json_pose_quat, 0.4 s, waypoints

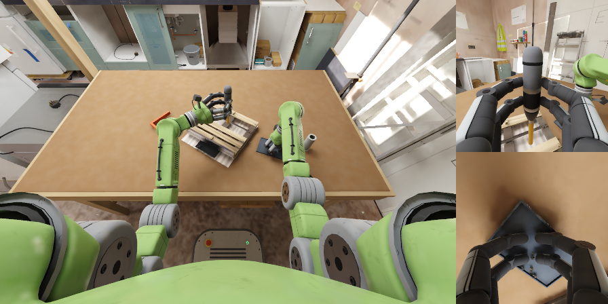R 540 -242 766, -3 -1 -100, -38 92 0, 8, tips 18 -12 130, 18 12 130, -18 13 130, -18 -13 131. L 621 5 1003, 57 -82 1, -82 -57 0, 23, tips 18 20 145, 18 -19 145, -18 -19 146, -18 20 146. Base. Head 0 58. Camera 103 0 1446, 53 0 -85, 0 -100 0
{"right": {"position": [0.540, -0.242, 0.766], "rotation": [0.015, 0.196, -0.981, 0.001], "gripper": 0.008, "thumb": [0.018, -0.012, 0.130], "index": [0.018, 0.012, 0.130], "middle": [-0.018, 0.013, 0.130], "ring": [-0.018, -0.013, 0.131]}, "left": {"position": [0.621, 0.005, 1.003], "rotation": [0.327, 0.625, -0.326, 0.629], "gripper": 0.023, "thumb": [0.018, 0.020, 0.145], "index": [0.018, -0.019, 0.145], "middle": [-0.018, -0.019, 0.146], "ring": [-0.018, 0.020, 0.146]}, "base": [0.000, 0.000, 0.000], "head": [0.000, 1.011]}

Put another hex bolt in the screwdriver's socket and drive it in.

{"right": {"position": [0.540, -0.242, 0.760], "rotation": [0.014, 0.196, -0.981, 0.001], "gripper": 0.009, "index": [0.018, 0.012, 0.131], "ring": [-0.018, -0.013, 0.130]}, "left": {"position": [0.621, 0.005, 1.004], "gripper": 0.008, "thumb": [0.018, -0.009, 0.130], "index": [0.018, 0.024, 0.119], "middle": [-0.018, 0.024, 0.119], "ring": [-0.018, -0.023, 0.121]}}
